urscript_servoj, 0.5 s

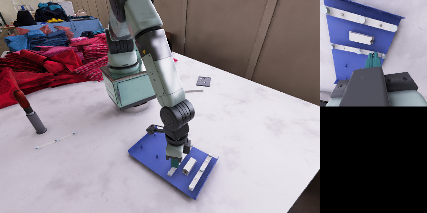R joints 13 57 10 96 -17 29 -35, 508 -84 59, 0 0 -100, 68 -73 0, 3. Camera 772 -308 553, -69 44 -58, 56 83 -3
servoj([0.2309, 0.9952, 0.1754, 1.6680, -0.3031, 0.5057, -0.6107])
rq_move(247)

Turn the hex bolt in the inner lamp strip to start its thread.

servoj([0.2815, 1.0178, 0.2461, 1.6597, -0.4272, 0.5194, -0.8586])
rq_move(255)
